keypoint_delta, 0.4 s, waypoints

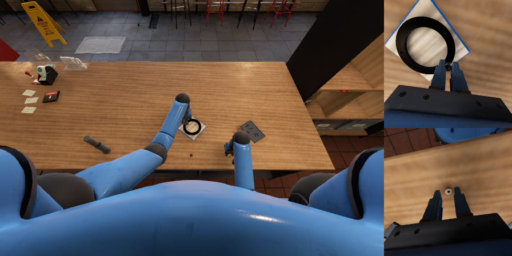R 227 811 255, 0 100 0, -100 0 0, 28. L -50 796 469, 0 100 0, -100 0 0, 15. Base. Head 0 62. Camera 846, 0 88 47, 100 0 0

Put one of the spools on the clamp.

R500500500 L500507500507501501495501501 B500500500 E500500
